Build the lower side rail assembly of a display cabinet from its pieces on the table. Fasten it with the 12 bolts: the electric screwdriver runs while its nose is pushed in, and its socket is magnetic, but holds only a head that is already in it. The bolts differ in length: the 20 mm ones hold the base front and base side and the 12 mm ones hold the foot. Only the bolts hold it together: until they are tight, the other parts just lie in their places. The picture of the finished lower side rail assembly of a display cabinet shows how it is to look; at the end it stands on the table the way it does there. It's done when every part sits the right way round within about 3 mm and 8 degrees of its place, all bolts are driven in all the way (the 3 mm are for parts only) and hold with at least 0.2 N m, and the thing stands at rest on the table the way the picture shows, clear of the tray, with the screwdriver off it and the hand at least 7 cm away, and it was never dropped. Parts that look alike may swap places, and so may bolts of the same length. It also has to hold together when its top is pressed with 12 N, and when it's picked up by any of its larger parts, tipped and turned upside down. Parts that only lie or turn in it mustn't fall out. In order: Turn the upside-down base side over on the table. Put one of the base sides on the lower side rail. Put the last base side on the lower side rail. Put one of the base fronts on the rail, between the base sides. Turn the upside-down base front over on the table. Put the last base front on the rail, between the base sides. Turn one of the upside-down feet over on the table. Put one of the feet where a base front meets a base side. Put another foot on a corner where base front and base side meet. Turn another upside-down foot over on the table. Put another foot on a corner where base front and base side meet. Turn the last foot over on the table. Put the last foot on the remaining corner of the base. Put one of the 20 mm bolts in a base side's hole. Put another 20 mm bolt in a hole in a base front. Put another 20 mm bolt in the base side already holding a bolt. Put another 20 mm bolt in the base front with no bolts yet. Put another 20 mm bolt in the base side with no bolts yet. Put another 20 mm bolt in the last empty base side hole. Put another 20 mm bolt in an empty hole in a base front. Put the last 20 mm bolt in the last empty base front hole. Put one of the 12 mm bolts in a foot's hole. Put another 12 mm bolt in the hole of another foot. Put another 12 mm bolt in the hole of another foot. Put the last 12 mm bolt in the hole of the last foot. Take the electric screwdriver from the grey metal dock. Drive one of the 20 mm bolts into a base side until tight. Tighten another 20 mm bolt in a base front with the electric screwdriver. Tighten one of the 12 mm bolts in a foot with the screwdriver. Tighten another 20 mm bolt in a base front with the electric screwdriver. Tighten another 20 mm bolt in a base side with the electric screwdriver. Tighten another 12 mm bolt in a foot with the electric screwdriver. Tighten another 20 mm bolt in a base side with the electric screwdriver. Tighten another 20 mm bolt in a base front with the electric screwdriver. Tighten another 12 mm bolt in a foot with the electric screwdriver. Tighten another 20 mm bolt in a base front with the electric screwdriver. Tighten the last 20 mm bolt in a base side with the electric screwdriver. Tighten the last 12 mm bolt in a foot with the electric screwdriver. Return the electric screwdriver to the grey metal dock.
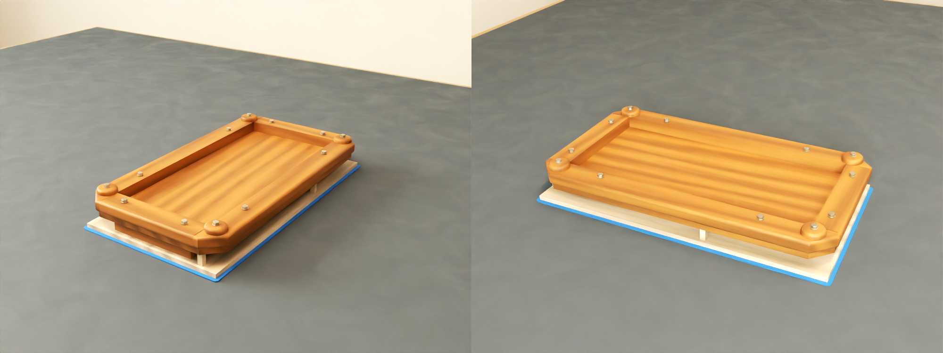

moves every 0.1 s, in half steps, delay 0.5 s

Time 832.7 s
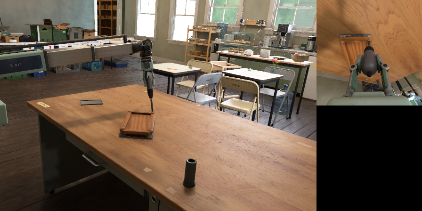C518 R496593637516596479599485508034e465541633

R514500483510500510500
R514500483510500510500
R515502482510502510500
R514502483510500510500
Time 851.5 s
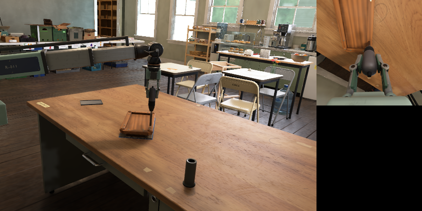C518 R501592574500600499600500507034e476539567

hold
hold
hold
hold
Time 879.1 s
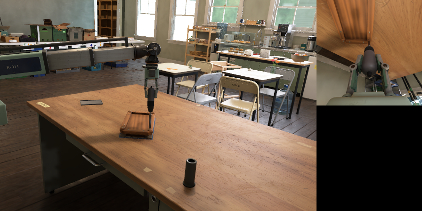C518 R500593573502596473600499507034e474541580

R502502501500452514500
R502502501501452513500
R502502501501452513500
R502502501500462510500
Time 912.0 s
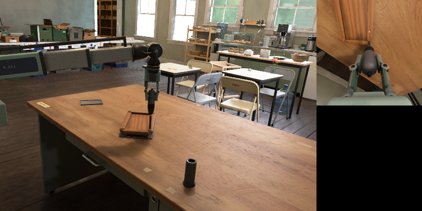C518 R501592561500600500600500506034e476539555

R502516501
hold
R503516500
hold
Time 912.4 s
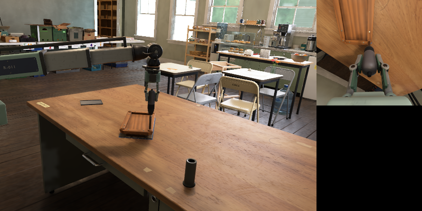C518 R501593561500600500600500506034e476539555

R501516498
R500518500
hold
hold
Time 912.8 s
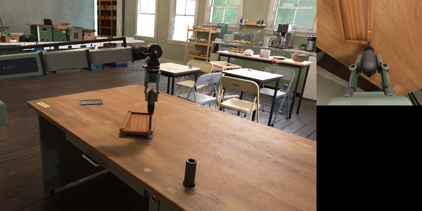C518 R501593561500600500600500506034e476539555

hold
hold
hold
hold
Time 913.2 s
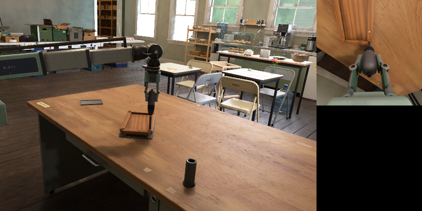C518 R501593561500600500600500506034e476540555

hold
hold
R502518501
hold
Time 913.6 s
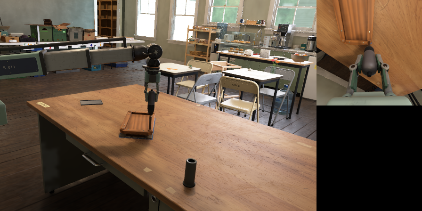C518 R501593561500600500600500506034e476540555

hold
hold
hold
hold
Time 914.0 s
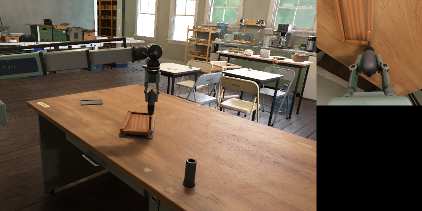C518 R501593561500600500600500506034e476540555

hold
R501518498
hold
hold
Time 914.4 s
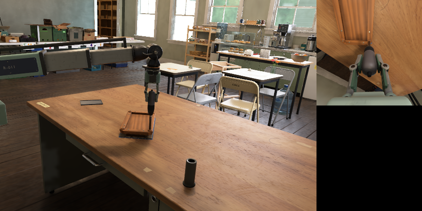C518 R501594561500600500600500506034e476540555

hold
hold
hold
hold
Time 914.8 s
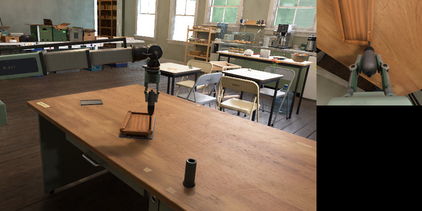C518 R501594561500600500600500506034e476540555

hold
hold
hold
hold
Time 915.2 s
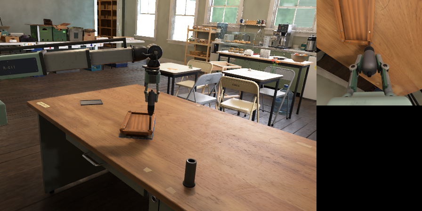C518 R501594561500600500600500507034e476540555

hold
hold
hold
hold
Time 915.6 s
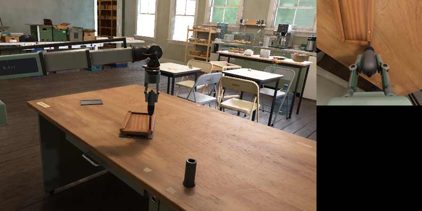C518 R501594561500600500600500507034e476540555

hold
hold
hold
hold
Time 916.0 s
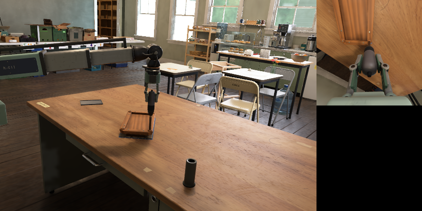C518 R501594561500600500600500507034e476540555

hold
hold
hold
hold
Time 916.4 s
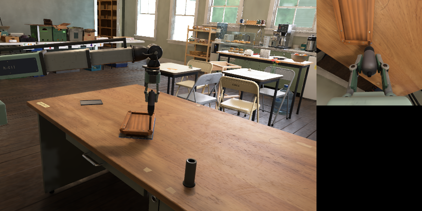C518 R501594561500600500600500507034e476540555

hold
hold
hold
hold
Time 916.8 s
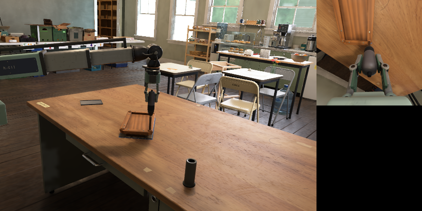C518 R501594561500600500600500507034e476540555

hold
hold
hold
hold
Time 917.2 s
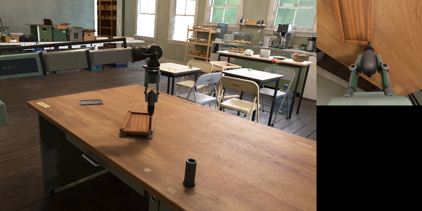C518 R501594561500600500600500507034e476540555

hold
hold
hold
hold
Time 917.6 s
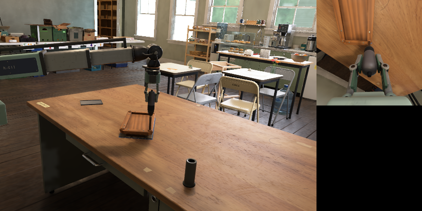C518 R501594561500600500600500507034e476540555

hold
hold
hold
hold
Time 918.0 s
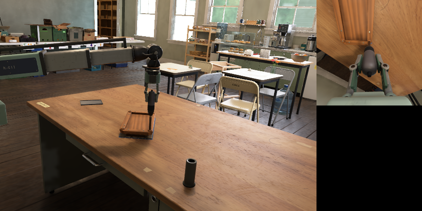C518 R501594561500600500600500507034e476540555

hold
hold
hold
hold
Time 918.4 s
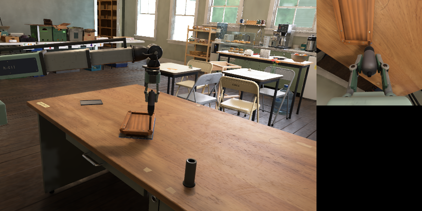C518 R501594561500600500600500507034e476540555

hold
hold
R500516500
R500514500
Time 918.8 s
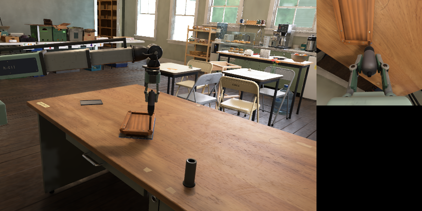C518 R501594561500600500600500506034e476540555

R500506500
R500498500
R500488500
R500480500
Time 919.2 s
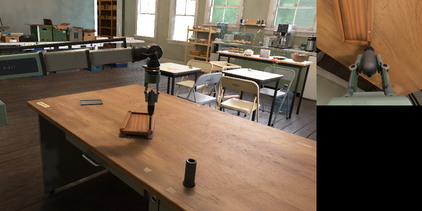C518 R501594561500600500600500506034e476540555

R500478500
R500472500
R500470500
R502472497
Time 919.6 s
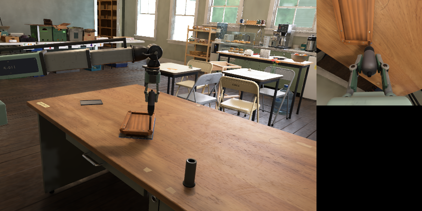C518 R501593561500600500600500506034e476539555

R508472481
R515472462
R527476434
R537476409
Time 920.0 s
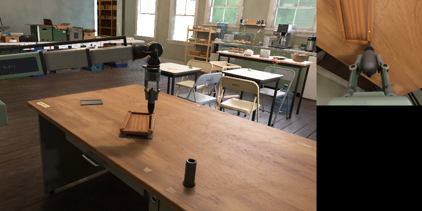C518 R501590561500600500600500506034e476536555

R545476392
R549476383
R548476380
R548476377
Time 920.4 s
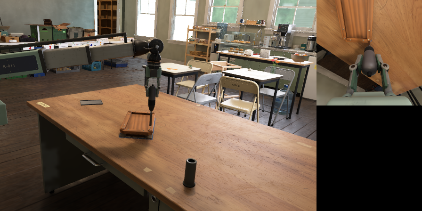C518 R502586557500600500600501506034e478533551

R549476375
R552476375
R552476375
R552478375
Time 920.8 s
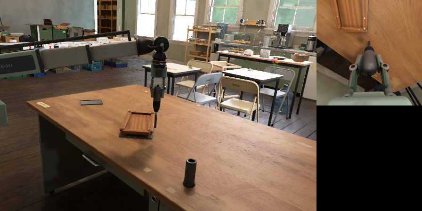C518 R509582541499600500600501506034e485530535

R552478375
R552478375
R551476377
R552474378
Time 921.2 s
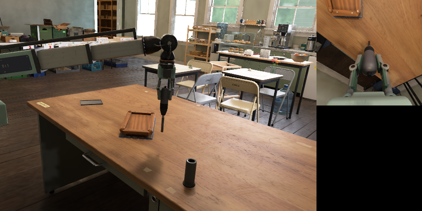C518 R517579521499600500600501506034e493526518

R552474378
R552478375
R549484375
R548492380
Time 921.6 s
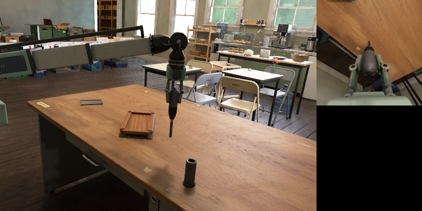C518 R526575501499600500600501506034e502523500

R542498395
R534504417
R523504447
hold
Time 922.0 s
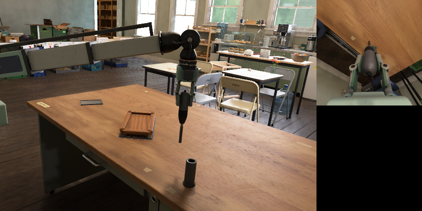C518 R534572481499600500600501506034e510520482

hold
hold
hold
hold
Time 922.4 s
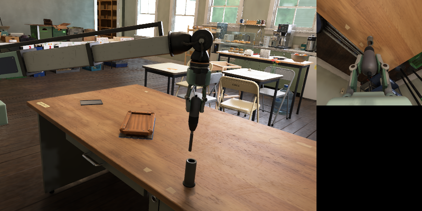C518 R541572465499600500600501506034e517520469

hold
hold
hold
hold
hold
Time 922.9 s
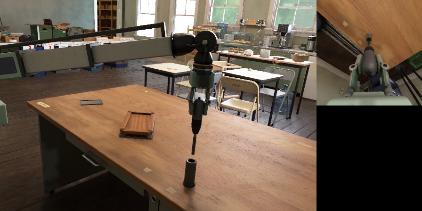C518 R542572463499600500600501506034e517520468

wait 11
R500500500
R498504499
R497514500
R496526502
R496540502
R498550503
R499560502
R499568502
R500574500
R498574499
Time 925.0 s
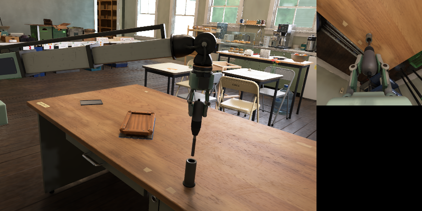C518 R542575463500600500600501506034e517524468

R498570499
R497566500
R499554502
R499542502
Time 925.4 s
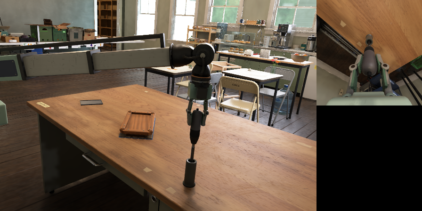C518 R542585463499600500600501506034e516533469

R500528500
R500518500500500500522
hold
hold
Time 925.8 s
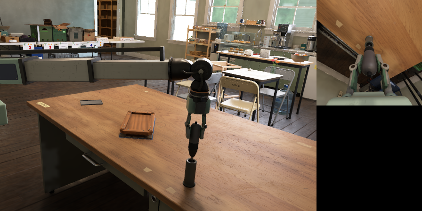C518 R541597463499600500600501506034e516543469

hold
hold
hold
hold
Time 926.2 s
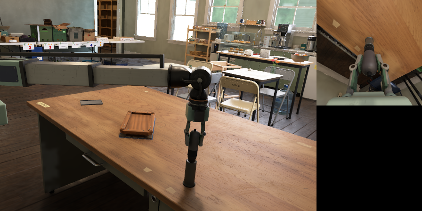C518 R541602463499600500600501506038e516547469

hold
hold
hold
hold
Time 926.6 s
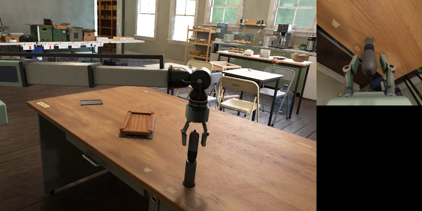C518 R541602463499600500600501506056e516547469

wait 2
R500498500
R500492500
R500478500
R500462500
R501444498
R501430498
R501424498
R500426500
R499438502
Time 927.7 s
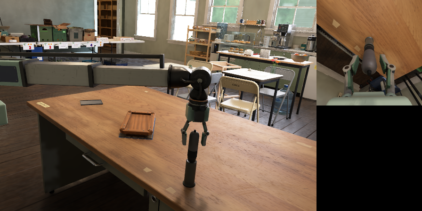C518 R541600463499600500600501506056e516545469

R499454502
R500472500
hold
R500494500
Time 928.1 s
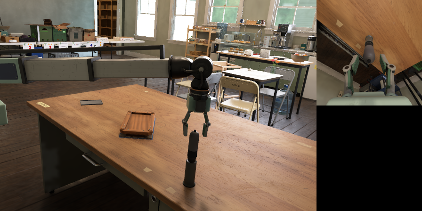C518 R542590463500600500600500506056e516535468

hold
hold
hold
hold
